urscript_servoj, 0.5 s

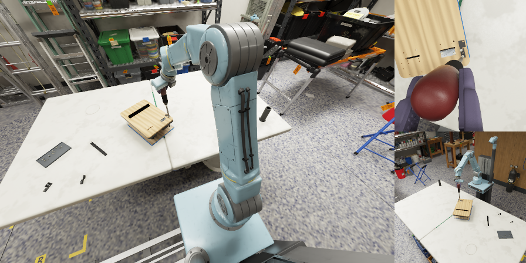R joints 0 23 10 95 -3 43 143, 630 112 312, 42 22 -88, 49 -87 1, 34. Torso joints 481. Base. Camera 11 159 702, 59 -21 -78, -34 -94 0
servoj([-0.0082, 0.3941, 0.1784, 1.6514, -0.0456, 0.7469, 2.4996])
rq_move(134)
set_torso([0.481])
set_base([0.000, 0.000, 0.0000])

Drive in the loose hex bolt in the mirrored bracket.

servoj([-0.0033, 0.4134, 0.1805, 1.6375, -0.0413, 0.7439, 2.4859])
rq_move(164)
